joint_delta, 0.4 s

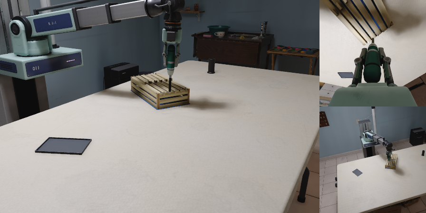R joints -11 99 141 141 -1 -101 76, 760 143 193, -4 -2 -100, 90 43 -4, 30. Torso joints 580. Base. Camera 1405 -873 449, -53 77 -35, 82 57 -1

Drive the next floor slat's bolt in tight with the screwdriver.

R424479527527334422541471 B500500500
